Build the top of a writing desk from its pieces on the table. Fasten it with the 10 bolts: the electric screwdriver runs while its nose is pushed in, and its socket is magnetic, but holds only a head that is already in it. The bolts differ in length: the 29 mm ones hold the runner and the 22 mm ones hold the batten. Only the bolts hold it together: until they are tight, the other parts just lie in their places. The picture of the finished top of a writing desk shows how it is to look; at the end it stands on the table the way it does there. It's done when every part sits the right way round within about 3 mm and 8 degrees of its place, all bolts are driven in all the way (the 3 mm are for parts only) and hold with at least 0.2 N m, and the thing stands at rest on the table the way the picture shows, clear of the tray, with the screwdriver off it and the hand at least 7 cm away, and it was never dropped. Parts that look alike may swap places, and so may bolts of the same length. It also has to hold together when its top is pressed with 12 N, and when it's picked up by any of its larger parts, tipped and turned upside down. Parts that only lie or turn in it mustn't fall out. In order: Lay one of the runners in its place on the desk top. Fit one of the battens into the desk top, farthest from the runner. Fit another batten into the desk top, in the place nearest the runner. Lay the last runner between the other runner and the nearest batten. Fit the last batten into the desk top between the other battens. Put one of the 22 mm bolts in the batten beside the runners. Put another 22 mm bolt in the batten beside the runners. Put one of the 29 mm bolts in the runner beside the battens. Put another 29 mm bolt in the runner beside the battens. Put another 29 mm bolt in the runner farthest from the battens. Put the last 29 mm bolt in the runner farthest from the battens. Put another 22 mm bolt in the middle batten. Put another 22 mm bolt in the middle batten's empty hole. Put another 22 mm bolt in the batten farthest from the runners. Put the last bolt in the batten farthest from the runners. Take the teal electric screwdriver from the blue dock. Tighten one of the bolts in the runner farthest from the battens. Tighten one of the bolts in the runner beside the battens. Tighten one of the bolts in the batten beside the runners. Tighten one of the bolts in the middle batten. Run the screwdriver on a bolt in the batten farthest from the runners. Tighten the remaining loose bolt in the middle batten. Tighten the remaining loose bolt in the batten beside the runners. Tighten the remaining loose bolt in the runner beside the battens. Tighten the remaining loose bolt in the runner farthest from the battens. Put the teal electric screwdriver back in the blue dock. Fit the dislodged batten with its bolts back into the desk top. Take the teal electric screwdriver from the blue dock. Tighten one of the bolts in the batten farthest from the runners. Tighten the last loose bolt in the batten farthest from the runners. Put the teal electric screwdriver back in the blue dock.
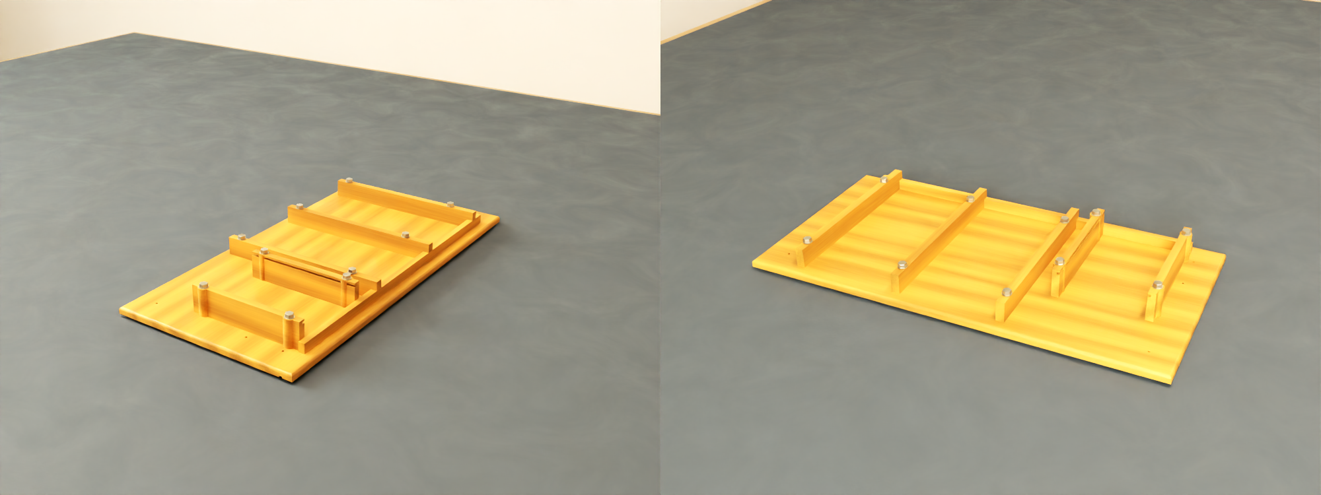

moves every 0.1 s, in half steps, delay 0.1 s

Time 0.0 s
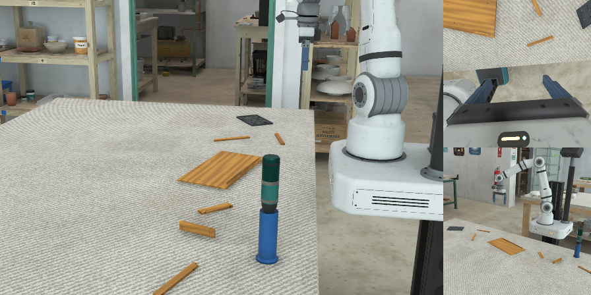C517 R566576703500600499514501599110e592477625

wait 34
B500500501
R497500499 B500500505
R491500496500498500500 B500500513
R481500490500494500500 B500500524
R472500486500492500500 B500500535
R468500483500492500500 B500500544
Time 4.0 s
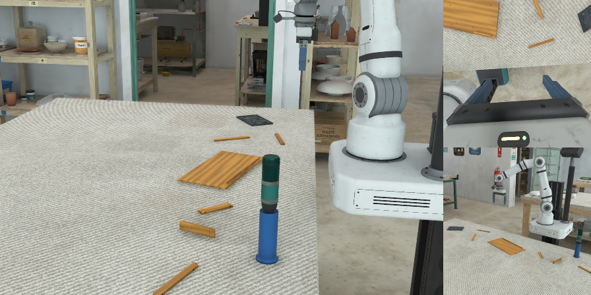C517 R561576701500600499509500600110e591477623

R467500482500490500500 B500500555
R468500479500490500500 B500500565
R467500477500490500500 B500500575
R469500476500490500500 B500500583
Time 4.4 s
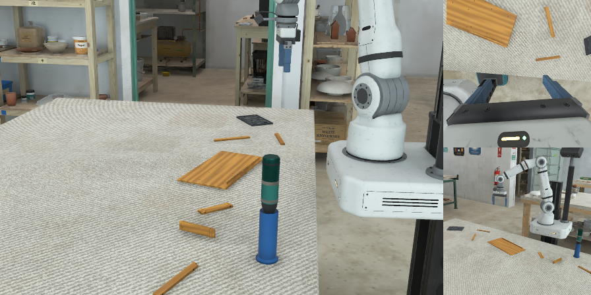C517 R546576692501600500494500600110e588476620

R473500476500492500500 B500500592
R477500476498492501500 B500501601
R477500474500492500500 B500501607
R481500478500494500500 B500501610
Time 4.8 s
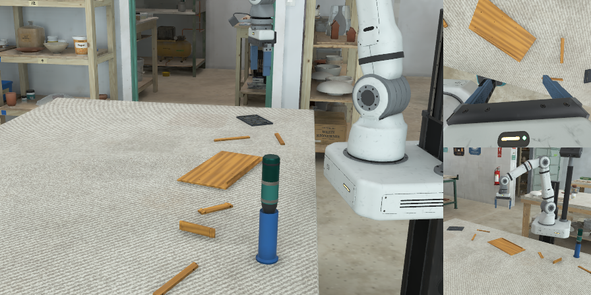C517 R523576669501600500467501594110e583476611

R490500485500496500500 B501502613
R492500482500496500500 B501502620
R492500482500494500500 B499500624
R495500491 B499502624
